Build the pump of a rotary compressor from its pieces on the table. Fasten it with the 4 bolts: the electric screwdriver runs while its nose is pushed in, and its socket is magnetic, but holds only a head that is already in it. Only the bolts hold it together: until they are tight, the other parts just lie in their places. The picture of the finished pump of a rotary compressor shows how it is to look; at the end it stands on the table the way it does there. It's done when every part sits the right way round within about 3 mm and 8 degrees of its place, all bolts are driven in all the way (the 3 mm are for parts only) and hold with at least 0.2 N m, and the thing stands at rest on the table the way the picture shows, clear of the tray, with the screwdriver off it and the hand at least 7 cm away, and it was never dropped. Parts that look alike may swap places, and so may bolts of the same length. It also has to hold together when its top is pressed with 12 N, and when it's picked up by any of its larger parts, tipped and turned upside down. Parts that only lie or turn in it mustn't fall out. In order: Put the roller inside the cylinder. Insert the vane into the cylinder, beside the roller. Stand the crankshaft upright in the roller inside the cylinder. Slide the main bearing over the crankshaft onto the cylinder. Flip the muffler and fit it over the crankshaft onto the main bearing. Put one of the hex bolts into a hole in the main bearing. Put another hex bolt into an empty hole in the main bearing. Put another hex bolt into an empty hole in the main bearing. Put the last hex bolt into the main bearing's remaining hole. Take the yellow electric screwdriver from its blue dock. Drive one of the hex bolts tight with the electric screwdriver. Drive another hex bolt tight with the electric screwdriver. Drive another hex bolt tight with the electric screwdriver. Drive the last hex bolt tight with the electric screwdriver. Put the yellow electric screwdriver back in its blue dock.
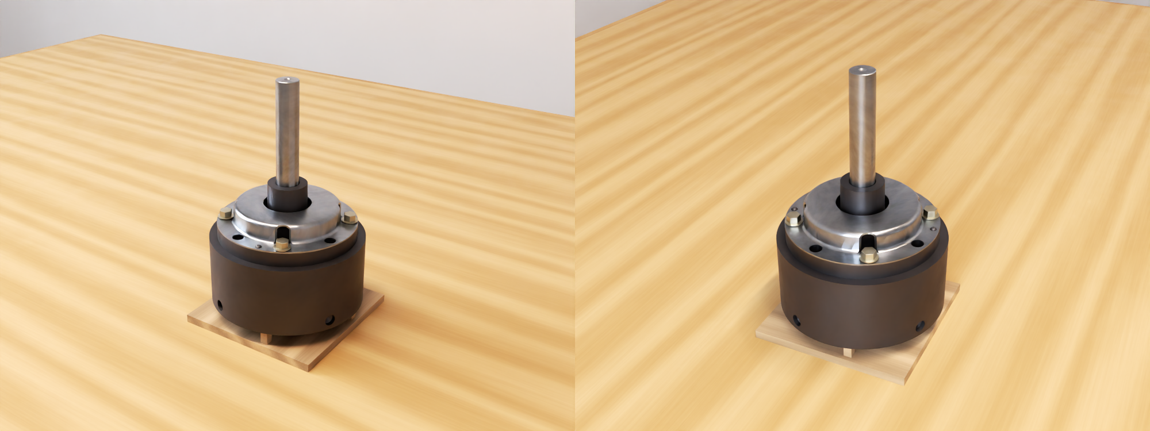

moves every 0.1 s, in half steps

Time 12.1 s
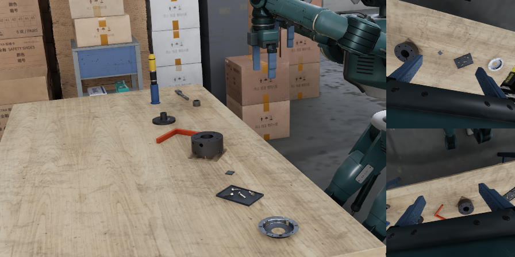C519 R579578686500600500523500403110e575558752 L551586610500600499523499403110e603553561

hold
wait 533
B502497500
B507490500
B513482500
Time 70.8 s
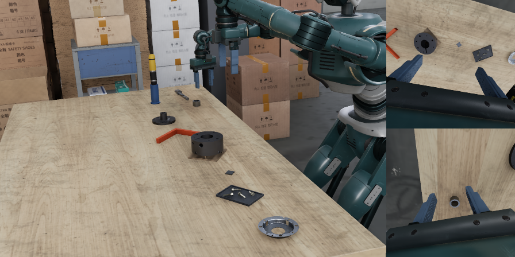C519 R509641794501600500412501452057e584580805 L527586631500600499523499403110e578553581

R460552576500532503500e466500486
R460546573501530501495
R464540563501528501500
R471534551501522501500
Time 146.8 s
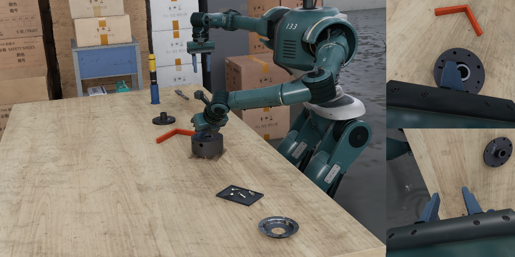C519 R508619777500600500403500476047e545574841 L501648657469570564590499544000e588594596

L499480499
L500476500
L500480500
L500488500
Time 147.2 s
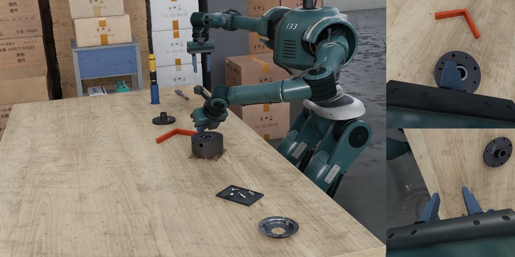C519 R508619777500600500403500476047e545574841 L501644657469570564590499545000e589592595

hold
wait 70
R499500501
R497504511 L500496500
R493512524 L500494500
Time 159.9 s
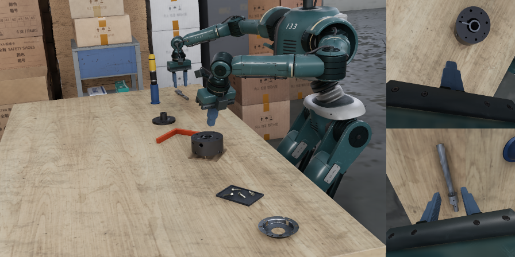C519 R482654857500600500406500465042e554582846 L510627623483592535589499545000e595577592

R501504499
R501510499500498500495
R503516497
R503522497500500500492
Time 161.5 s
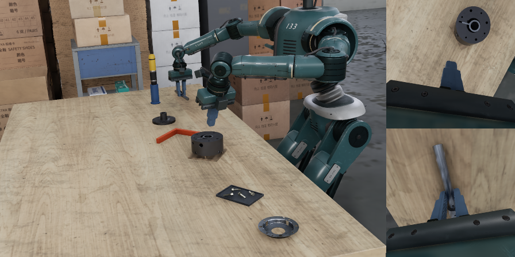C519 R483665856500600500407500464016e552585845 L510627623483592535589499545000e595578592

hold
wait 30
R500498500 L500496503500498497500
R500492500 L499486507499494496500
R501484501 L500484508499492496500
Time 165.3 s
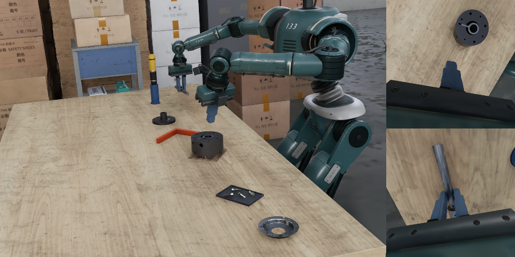C519 R483658855501600498407500464016e555582847 L510625625484593534587497549000e594577592

R509442441483502494500
R512436427477502494500
R513430414472502494500
R515428410470502493500 L500500500
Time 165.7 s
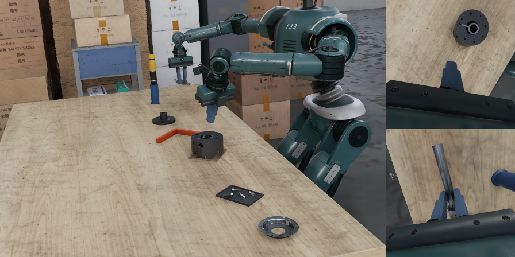C519 R486645840504598483406498466016e558580848 L510625625484593534587497549000e594577592

R516432405470502493500
R515436404470502493500
R515436404469502491500
R517444401470502490500 L500486508500494497514
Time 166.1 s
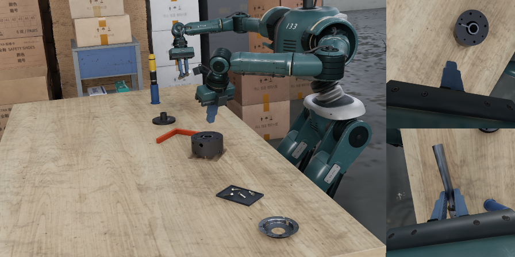C519 R489631820509592462405496468016e559579849 L510625625484593534587497549000e594577592

R523460398470502490500 L500462523500480492508
R523476393470502493500e500494500 L501438538497468486510
R519488391470502493500 L503426548497462483500
R516492391469502491500 L501420552497458483507
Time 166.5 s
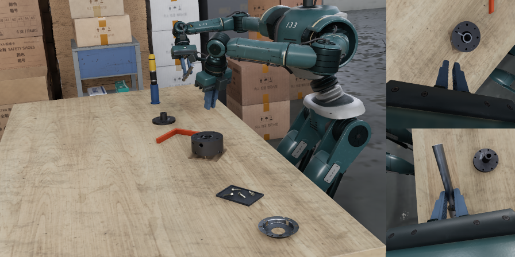C519 R493625797514581444405495470016e558578848 L510613632486594530575490565010e590572593

R517494390469502491500 L503422551496456482500
R517492387469502491500 L503430554494456483504
R519492383469502491500e477506489 L501444561496456484500
R520490384470502493500 L500464574496456484504
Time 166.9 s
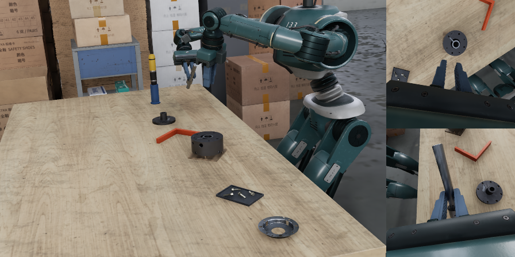C519 R497624773518566427404495472016e555580847 L511599644489597522548485586018e581564598

R523490390472502491500 L501482589494456486500
R523492393470502490500e473514484 L501496598493454487505
R520496393469502491500 L495498598493454487500
R519498391469502491500 L494500596494454489504
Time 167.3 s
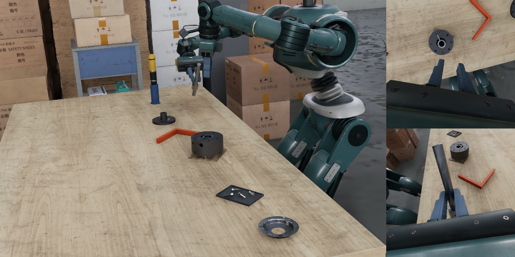C519 R502622750521548415404496474016e549583843 L511596663493599515516487598027e569558607

R519502391470502490500e458528469 L497500593493454490500e449470565
R519502391472502491500 L498502595492454491504
R519504394470502493500 L498502598492454491500
R522506394469502491500 L498502592493456493504
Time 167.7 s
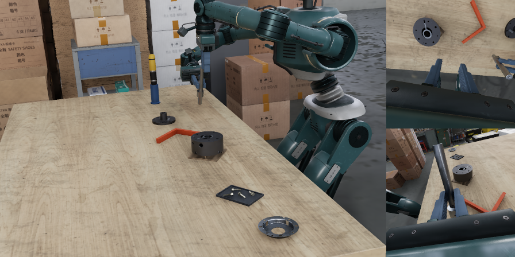C519 R507623727523527407403497475016e540590836 L510597684497600507481493598035e558552623

R520508393470502490500 L500508582494460494500
R517506398473500490500e466560440 L501512564494468497500
R517506410476500493500 L503518545496478499500
R513508428480502494500 L501518527499486499500
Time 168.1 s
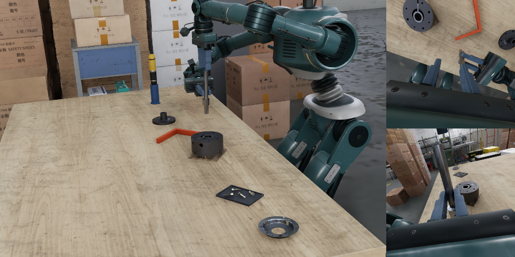C519 R511624706524506403403499476016e533603823 L510599698499600502458498591039e551549635

R509508449487502496500 L501518510
R503504472492502497500 L501512501
hold
L500500500
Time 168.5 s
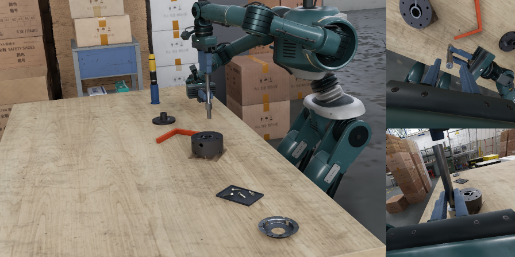C519 R512625699523499403403499477016e532609818 L510602700499600502456498590039e550550636

hold
hold
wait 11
L501504501
L506508503500500500496
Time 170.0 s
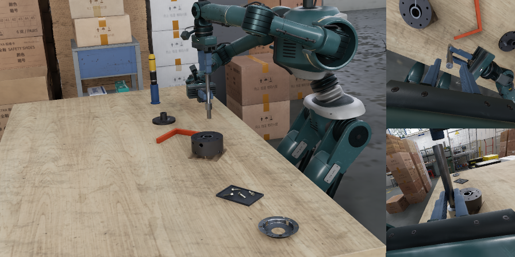C519 R512625699523499403403499477016e532609818 L510602700499600502456498590039e550550636

L508518503
L507526501500500500495
L504534501
L501538501499500501495
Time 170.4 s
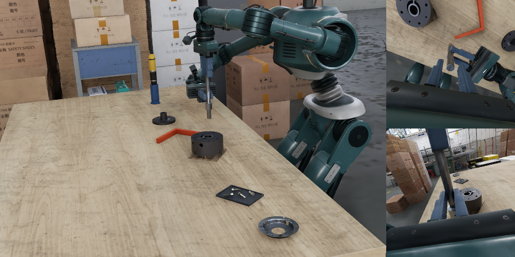C519 R512625699523499403403499477016e532609818 L512607700499600502456498590030e550552635

L500538503
L501534501
L501524501
L500514500
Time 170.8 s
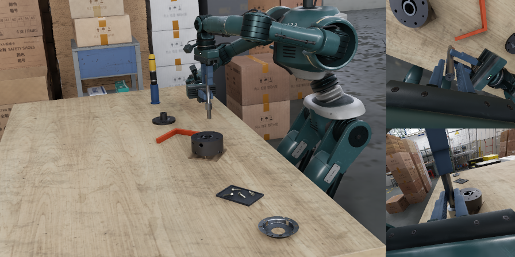C519 R512625699523499403403499477016e532609818 L512614700499600501456498590025e549555635

L500506500
hold
L500500500500500500474
hold
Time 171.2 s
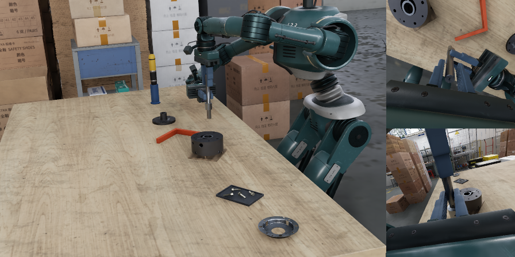C519 R512625699523499403403499477016e532609818 L512615700499600501456498590024e549556635

hold
L501500501
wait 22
R500500497500500500519
hold
hold
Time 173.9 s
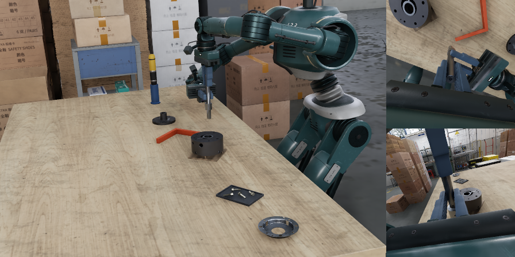C519 R512625699523499403403499477016e532609818 L512615700499600501456499590015e549556635

hold
hold
hold
hold
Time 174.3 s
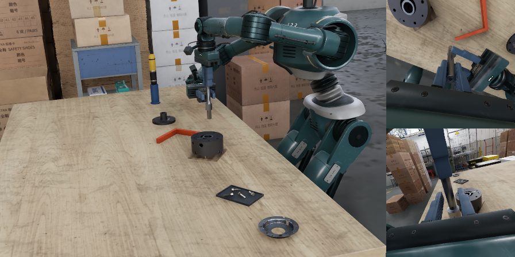C519 R512625699523499403403499477035e532609818 L512616700499600501456499590015e549556635

hold
R500500503
R499500507 L499494496500506500500
R497500511 L499490490500512500500
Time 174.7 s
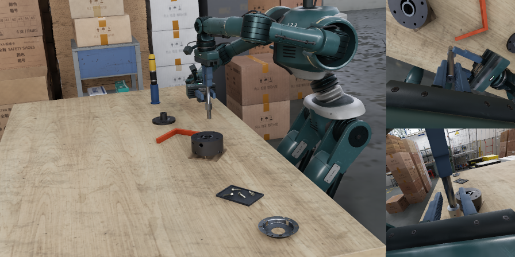C519 R512625700523499403403499477035e532609818 L512615700499600501459498591015e549556635

R496500524 L500484480500522500500
R493500538 L500478472500532500500
R488496551504500501500 L499474462500544500500
R486488557508500503500e508460537 L497474455500550500500
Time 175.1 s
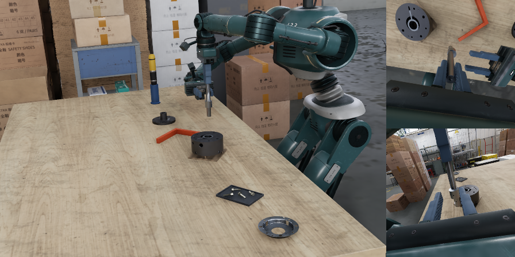C519 R510625708523502403403499477035e535607823 L511611693499600501484499599015e551555631

R484472561518498504500 L495478449500552500500
R483456565525498506500 L493482448500554500500
R483446568532500507500 L493488448500556500500
R483444571540500509500 L495494446500556500500e521504468
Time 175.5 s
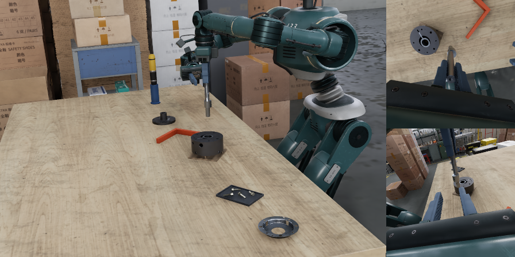C519 R506617721523519404403499477035e537592833 L510608683500600502519498598015e555557623

R483440573541500510500 L493498445500554500500
R481436575541500510500 L493498445500554500500
R480436576541500510500 L496502448500554500500
R477438576540500509500 L497506449500554500500
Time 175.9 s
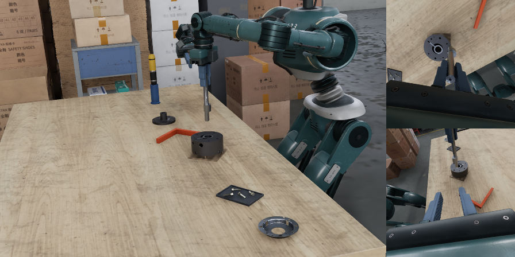C519 R502602739519551416403499477035e543578839 L509608670500600502560498580015e560559617

R478444572538500507500 L499514450499554501500
R484450564534498506500 L499520450500552500500
R488462545525498506500 L497524458500546500500
R494474525516498504500 L496524467500538500500
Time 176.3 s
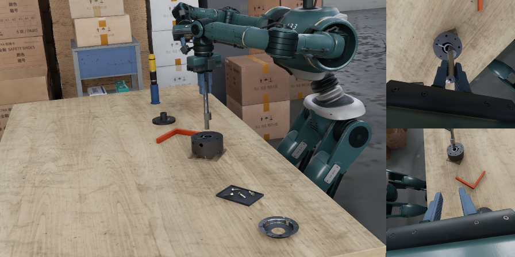C519 R499592751517569430403499477035e544572840 L508613661501600501585499553015e564563611

R499486510507498501500 L497520480500526500500
R500494503503500500500 L497512486500514500500
L499506493
hold
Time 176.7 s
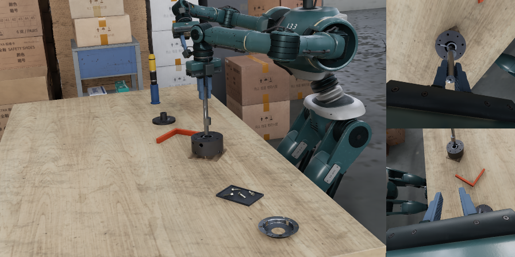C519 R498591752516571431403500476035e543571839 L508616658501600501589499545015e565566609

hold
hold
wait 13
L500500500500498500500
L500504500
